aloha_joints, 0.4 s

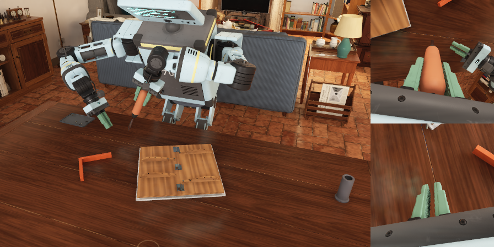R joints 93 67 -79 120 -86 51 -44, 442 -195 70, 11 60 -80, 99 -5 10, 9. L joints 123 26 -80 100 -74 77 75, 472 -3 242, -7 -44 -90, 2 -90 43, 32. Torso joints 372. Base. Camera 1484 552 784, -82 -29 -50, -34 94 1
[2.149, 0.453, -1.390, 1.754, -1.291, 1.348, 1.317, 0.29, 1.629, 1.170, -1.382, 2.101, -1.493, 0.894, -0.768, 0.08, 0.372, 0.000, 0.000, 0.000]

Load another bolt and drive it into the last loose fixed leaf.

[2.206, 0.566, -1.423, 1.834, -1.286, 1.474, 1.299, 0.00, 1.678, 1.316, -1.388, 2.139, -1.598, 1.169, -1.115, 0.09, 0.375, 0.000, 0.000, 0.000]
